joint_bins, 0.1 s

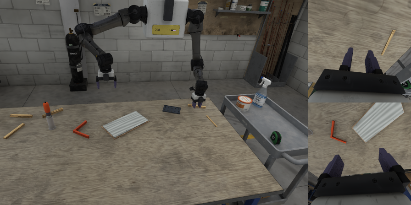R joints 29 72 -49 106 69 -77 31, 412 -446 351, 0 0 -100, 0 100 0, 94. L joints 4 10 -16 90 11 -91 19, 412 208 153, 0 -1 -100, -4 100 -1, 35. Torso joints 622. Base. Camera 1577 -408 969, -82 20 -54, 19 98 6

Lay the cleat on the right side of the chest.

128 128 128 128 128 128 128 255 126 132 132 121 132 136 124 94 128 128 128 128
